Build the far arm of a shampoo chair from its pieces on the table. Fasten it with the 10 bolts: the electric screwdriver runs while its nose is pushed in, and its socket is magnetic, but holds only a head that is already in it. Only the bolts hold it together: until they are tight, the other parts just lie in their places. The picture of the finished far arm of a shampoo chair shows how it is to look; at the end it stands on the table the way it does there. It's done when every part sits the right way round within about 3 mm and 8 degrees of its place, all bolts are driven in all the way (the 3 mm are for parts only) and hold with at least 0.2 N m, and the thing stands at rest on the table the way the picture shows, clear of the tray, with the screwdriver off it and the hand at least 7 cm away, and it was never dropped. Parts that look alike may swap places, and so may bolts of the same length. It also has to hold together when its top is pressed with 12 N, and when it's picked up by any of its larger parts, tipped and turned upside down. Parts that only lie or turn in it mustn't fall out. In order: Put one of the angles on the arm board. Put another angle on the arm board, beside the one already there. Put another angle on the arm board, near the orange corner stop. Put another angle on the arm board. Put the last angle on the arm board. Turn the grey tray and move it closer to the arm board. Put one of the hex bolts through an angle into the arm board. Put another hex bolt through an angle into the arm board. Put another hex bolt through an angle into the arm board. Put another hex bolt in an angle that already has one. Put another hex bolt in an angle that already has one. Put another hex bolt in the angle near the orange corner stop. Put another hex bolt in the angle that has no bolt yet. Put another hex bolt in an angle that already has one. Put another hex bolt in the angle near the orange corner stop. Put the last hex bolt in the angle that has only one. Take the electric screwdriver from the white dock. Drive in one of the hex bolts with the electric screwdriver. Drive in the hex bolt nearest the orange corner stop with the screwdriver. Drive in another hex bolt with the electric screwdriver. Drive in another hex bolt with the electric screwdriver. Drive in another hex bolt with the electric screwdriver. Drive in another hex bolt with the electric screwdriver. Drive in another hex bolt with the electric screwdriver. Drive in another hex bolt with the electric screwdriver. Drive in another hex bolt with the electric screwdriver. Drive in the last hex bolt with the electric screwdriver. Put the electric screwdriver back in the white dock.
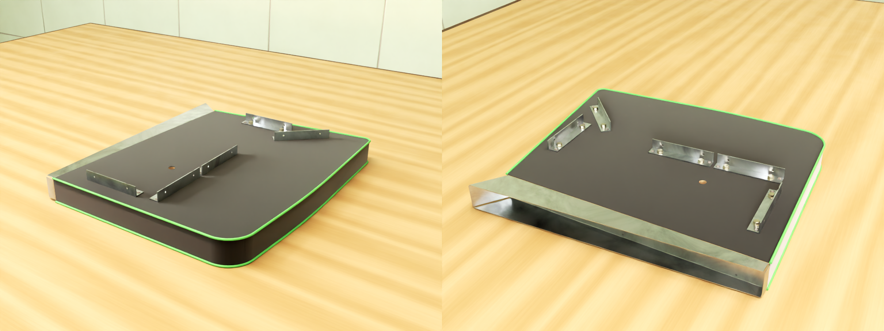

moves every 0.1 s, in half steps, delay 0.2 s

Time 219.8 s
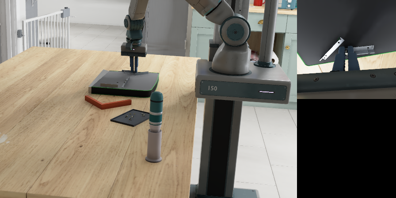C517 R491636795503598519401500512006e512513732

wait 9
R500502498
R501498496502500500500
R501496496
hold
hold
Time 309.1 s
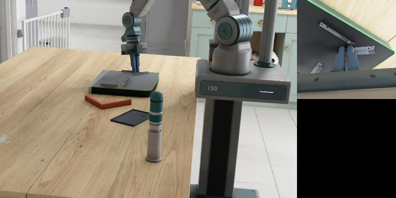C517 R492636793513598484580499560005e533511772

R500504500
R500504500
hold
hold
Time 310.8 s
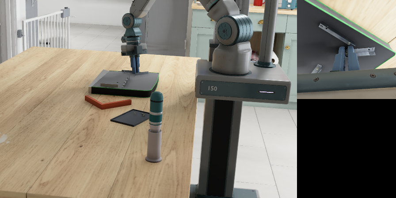C517 R492638793513598484580499560006e534512773

R500500500500500500497
hold
R500500498500500500497
R500496498
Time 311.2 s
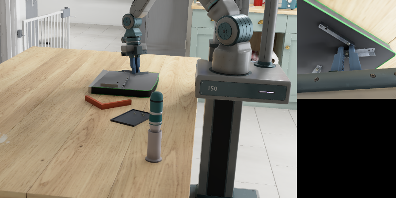C517 R492638793513598485580499560017e533512773

R500492500
R500486502500500500497
R500480502
R500476502
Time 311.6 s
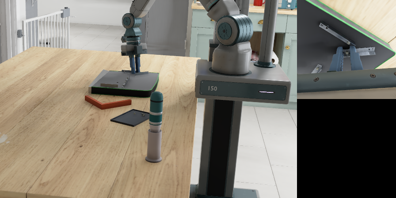C517 R492637793513598485580499560014e534512772

R498478502
R497486504
R500494502
hold
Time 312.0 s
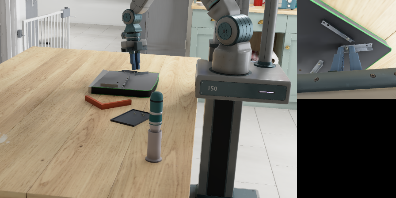C517 R492632794513598485580499560011e535509771

hold
Re505502507
hold
hold
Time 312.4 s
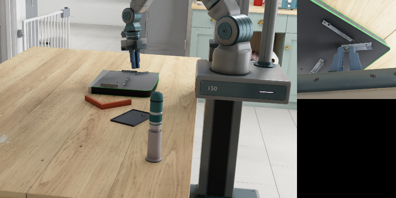C517 R492632794513598485580499560011e536509771

hold
hold
hold
hold
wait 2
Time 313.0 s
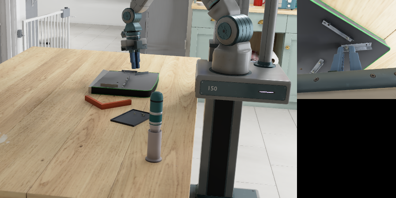C517 R492632794513598485580499560011e536509772

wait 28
R500498500
R499482496504498501500
R500462490508498500500
R501452476518494500500
R500454463528490502505
R499460449534488503500
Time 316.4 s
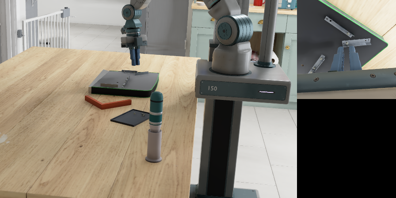C517 R492628793513598488579497561011e537506769

R501466439536488504500
R500474433534486503500
R501478429534486503500
R502482425534484505500
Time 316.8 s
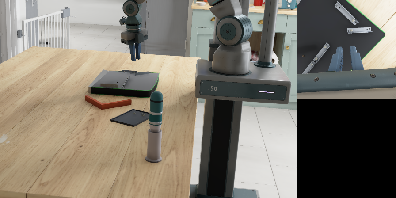C517 R492618781510598515574482565016e539495750

R501486418534484505500
R502490413531482507500
R504494405529480506500
R507494401527480508500
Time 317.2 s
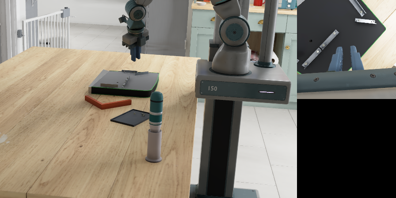C517 R492614764503592540567468567016e539490728

R509496402525480509500
R510500402520480510500
R509506402518478510500e507506438
R509508400514478511500
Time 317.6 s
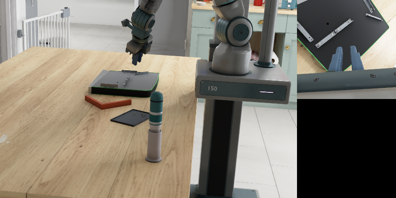C517 R493613745492583555559460570016e542489710

R509510398509476514500
R511512398507476516500
R513514399503476517500
R511518398498476518500
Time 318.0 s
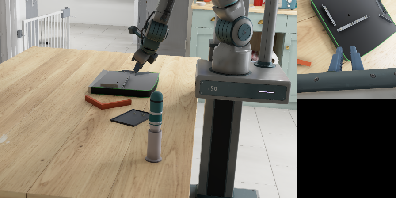C517 R496615720472574561550457576016e544490696

R513522399495474522500
R515526399493474523500e507526436
R516528403491476525500
R515532411486478526500
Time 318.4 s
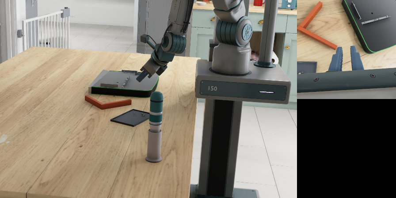C517 R499619698450569552540465585016e547494683

R515534417484478527500
R516536426484480527500
R514540435484482527500
R511552447482484527500
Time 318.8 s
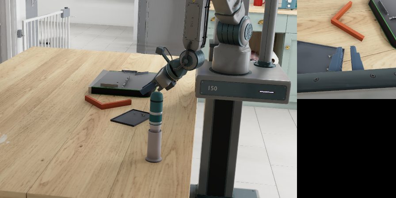C517 R502626680430561536531481593016e549502668

R509560459482486525500
R505548475488492516500
R502528490
R500512500500500502500
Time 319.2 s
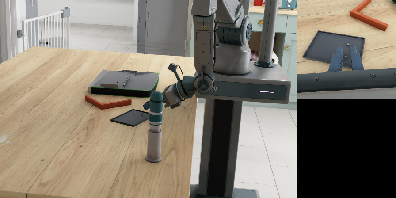C517 R505637669416551521522497597016e549519650

hold
hold
hold
hold
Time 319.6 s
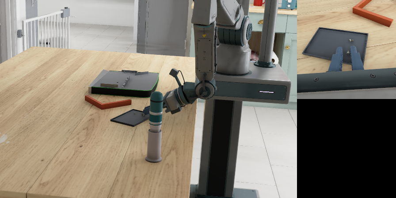C517 R505640668415549520522498598016e549525646

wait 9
R502502500500496500495
R504506503502488500500
R503508505502486500500
R499508504
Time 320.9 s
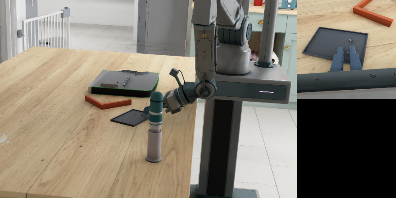C517 R505640669415549518520498598011e549525646

R496508501500498500500
R496508501
R498506502
hold
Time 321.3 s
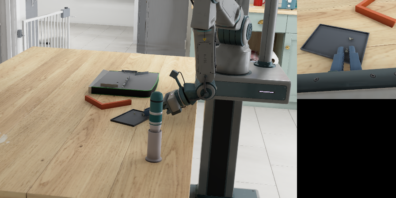C517 R505641669414549514515497599011e548528645

R498500500
R496500499
R496502499
R496502501
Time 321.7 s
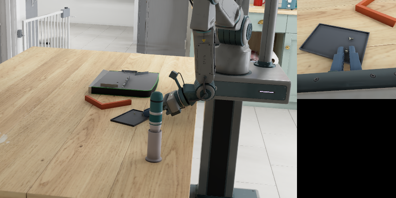C517 R504642669414549514515497599011e548529645

hold
R498502502
R500502500500500500489
hold
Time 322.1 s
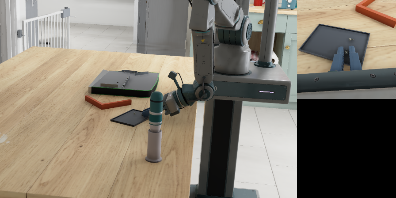C517 R503642669414549514515497599011e547529645

hold
hold
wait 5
Re539502480
hold
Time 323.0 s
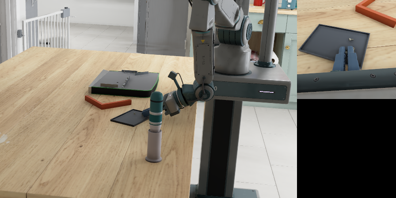C517 R503642669414549514515497599005e547530645

hold
hold
hold
hold
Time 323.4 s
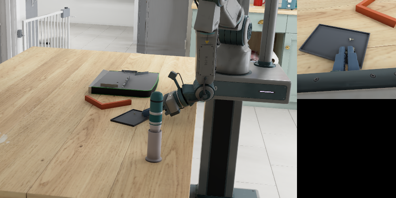C517 R503642669414549514515497599005e552530642

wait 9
R500500500
R500496500
R500488500
R500480502
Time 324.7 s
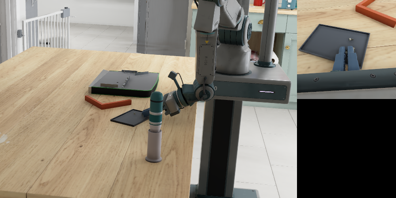C517 R504642669414549514515497599005e552530642

R500476502500500498500
R498480500498500489500
R498486500498502481500
R498488502496504472500
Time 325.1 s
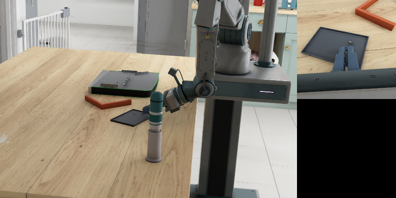C517 R504639670414550514515497599005e553525644

R498486502495506466500
R497486505495508464500
R497490505495512464500
R497492504495514464500
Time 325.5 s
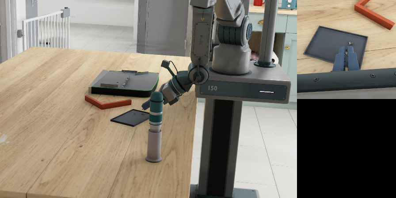C517 R503636670426565515517496598005e551512656

R499492504497516465500
R501490506497516467500
R501490504495518466500
R498488508494520468500
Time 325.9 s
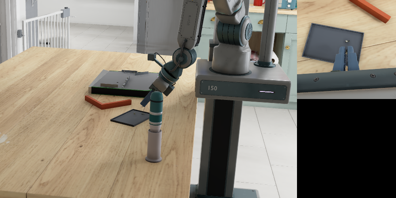C517 R502634671447582520526493596004e551501668

R499486514496522471500
R503484525496522471500
R505482534496524471500
R505478542494526472500
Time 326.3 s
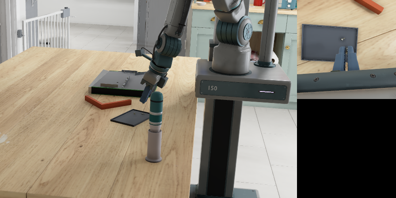C517 R502631673470593523538490592005e546496679

R509478555493528474500
R511478574492528478500
R512478586490526479500
R512478597489524483500
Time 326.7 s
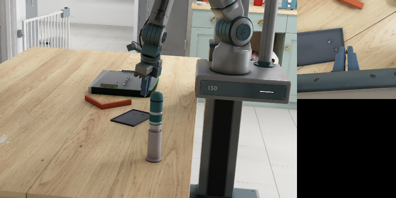C517 R503627682494597522552485584005e538493697

R513480601490520488500
R513482603492516490500
R511486601491514492500
R508488600491512494500
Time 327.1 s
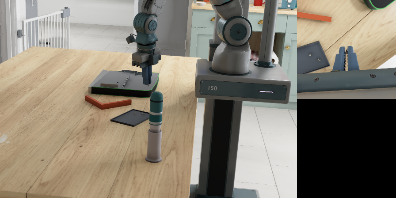C517 R505623703509599514565484575005e540489715

R505488601493512494500
R505490601493510496500
R503494601492508498500
R503498603492506498500
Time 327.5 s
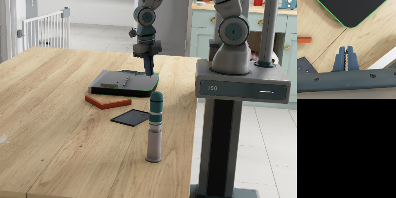C517 R507620724515599506571485569005e544487728

R501500602492506498500
R499502604492506498500
R497502604494506499500
R495506603494506501500
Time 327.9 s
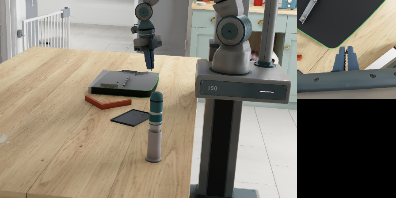C517 R508619746517599498574489566005e546488740

R493510603492506500500e500526567
R492514605492504500500
R490516604492504500500
R487520601492504500500
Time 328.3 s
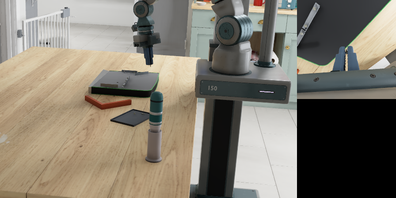C517 R507620769517598492577492563005e546492753

R486530597492504500500
R486546587492504500500
R487552569492504500500
R492542539
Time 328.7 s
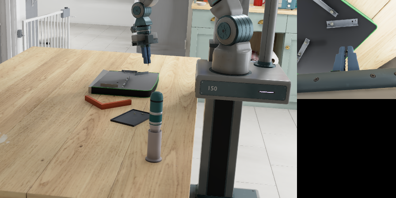C517 R505624788517598485579496562005e544501768

R498524512
R500508500
hold
R500500500
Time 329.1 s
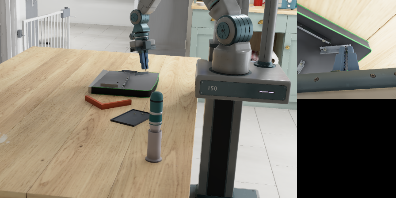C517 R502634800516597480580499560005e541511778

hold
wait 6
R500502500
R498504500500500502500
R498508500
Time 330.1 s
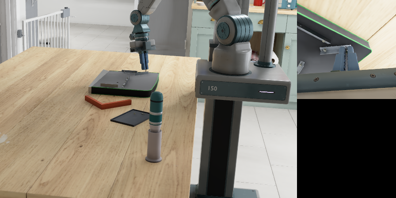C517 R502634800516597481580499560005e541511777

R500508500
R500508500
hold
R500504500
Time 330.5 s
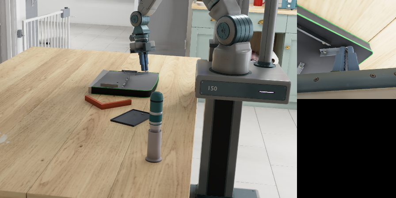C517 R502636800515597480580500560005e541511778

R500504500
R500504500
hold
hold
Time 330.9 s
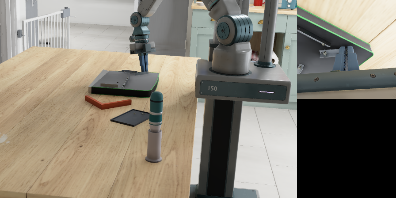C517 R502637800515597481580500560005e540512779

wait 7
R500500500500500500509
R500502500
R500506500502500502500
hold
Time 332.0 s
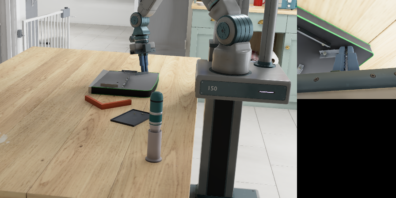C517 R502637800515597481580500560005e540512779

R500502500502500500514
R500500500500500500505
R500500500500500500497
hold
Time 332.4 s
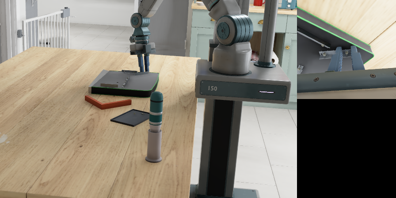C517 R502638800514597482580500560019e540512779

hold
R500500500500500500509
R500500500500500500497
hold
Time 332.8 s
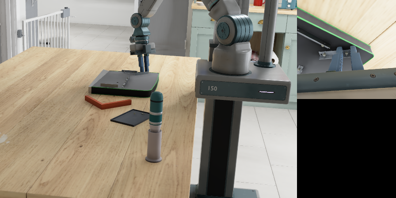C517 R502638800514597482580500560016e540512779

hold
R500500500500500500497
hold
R500496498
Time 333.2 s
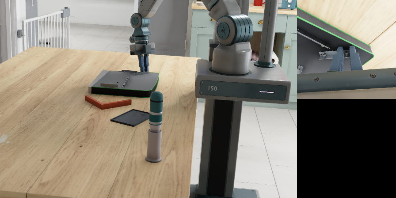C517 R502638800514597482580500560013e540512779

R500492498
R500486500
R500480502
R497478504
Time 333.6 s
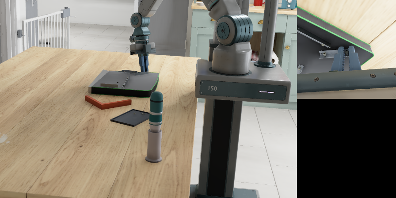C517 R502637800514597481580500560009e540512778

R497478504
R498484502
hold
R500498500
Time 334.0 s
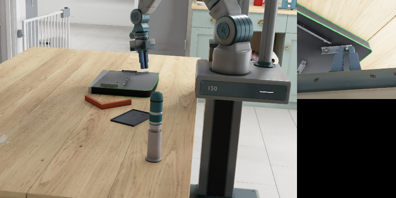C517 R502633801514597482580500560009e542510777

hold
hold
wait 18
R500486492504502501500
R500468480510504500500
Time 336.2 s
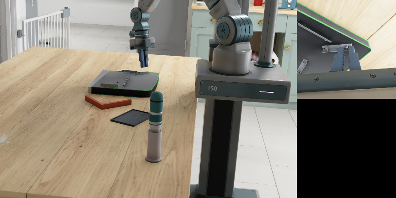C517 R502631801514597481580500560009e542509777

R498460453518508500500
R494464421527512499507
R492472404531512500500
R492478400529512500500
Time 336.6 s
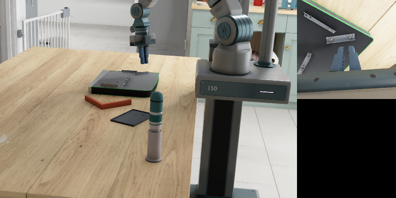C517 R501625794514599491583494556009e543503769

R494486401526512501500
R494492401526510501500
R495496399526510501500
R495500399526510503500
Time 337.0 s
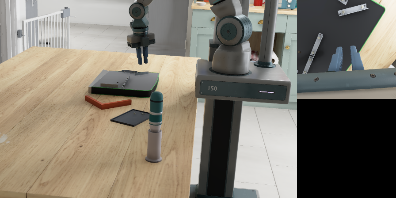C517 R500621772513599511587484546016e540493746

R493504396526508503500
R491506396525508505500e483506408
R491508396525510505500
R493508398525510505500
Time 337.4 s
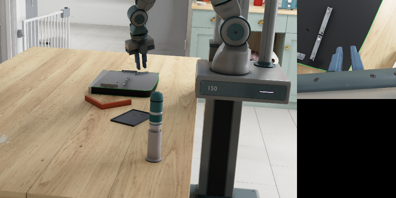C517 R499621750511595529590478537016e537490725

R493508398527510508500
R495508399527510508500
R497510399525508509500
R495512399525508509500
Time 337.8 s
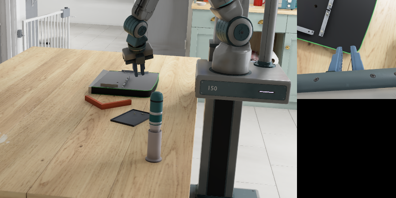C517 R497622731509589544593477527016e534494705

R494514401527510510500
R496516403526510512500
R496520403528510512500
R498522403528510512500
